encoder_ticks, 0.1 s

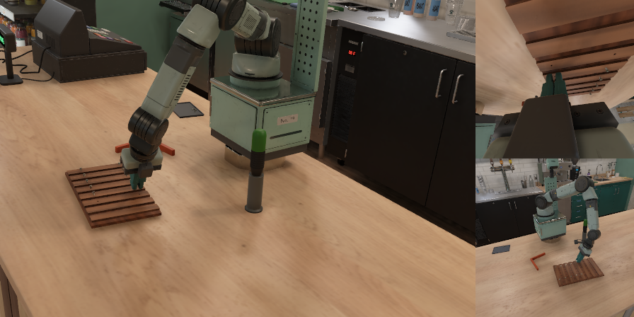R joints -38 62 -22 99 -5 35 -52, 434 54 44, -6 -44 -89, 99 -15 0, 6. Camera 1018 1282 736, -54 -73 -41, -82 57 6
1610,2758,1798,3180,1995,2452,1457,6

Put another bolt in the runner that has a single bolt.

1614,2767,1799,3182,1994,2440,1457,0
